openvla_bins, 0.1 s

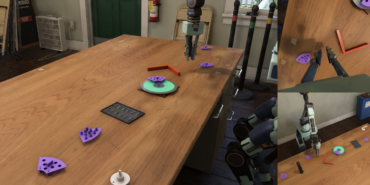R 275 -195 1422, -2 90 43, -97 9 -23, 21. Base. Camera 509, 1 -91 -42

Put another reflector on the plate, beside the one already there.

144 124 137 128 125 126 39 128 128 128
